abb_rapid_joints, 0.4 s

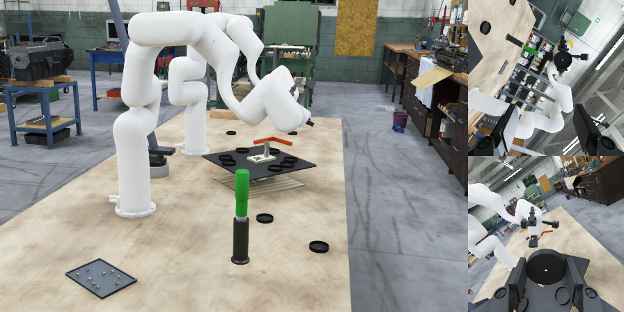R joints 3 10 -15 119 79 97 -101, 525 -170 315, 0 99 -11, 87 -5 -50, 51. L joints 44 7 -37 134 98 89 -19, 470 35 288, 0 -100 0, 50 0 87, 72. Camera 630 -1581 596, -19 94 -29, 98 21 2
T_ROB_R: MoveAbsJ [2.7,10.0,-14.6,119.3,79.3,96.6,-100.6], vmax, fine, tool0;
T_ROB_R: g_MoveTo 50.9;
T_ROB_L: MoveAbsJ [43.6,6.9,-36.9,133.6,97.7,88.6,-19.0], vmax, fine, tool0;
T_ROB_L: g_MoveTo 72.1;

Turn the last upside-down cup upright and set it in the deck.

T_ROB_R: MoveAbsJ [8.3,6.2,-8.6,130.6,90.0,90.3,-106.7], vmax, fine, tool0;
T_ROB_R: g_MoveTo 41.7;
T_ROB_L: MoveAbsJ [43.6,6.8,-36.9,133.6,97.7,88.5,-19.0], vmax, fine, tool0;
